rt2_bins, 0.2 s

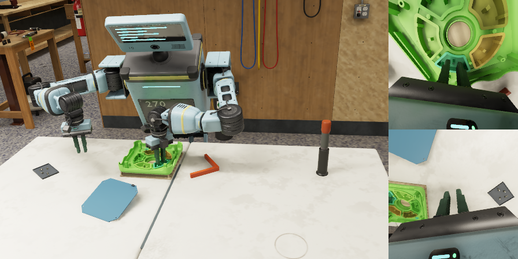R 448 -288 158, -1 1 -100, 29 -96 -1, 16. L 334 5 48, 1 -6 -100, -75 66 -4, 16. Base. Camera 1745 423 868, -89 -16 -42, -15 99 -7

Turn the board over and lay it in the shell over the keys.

0 140 149 128 131 132 151 218 130 130 149 120 130 139 208 128 128 128
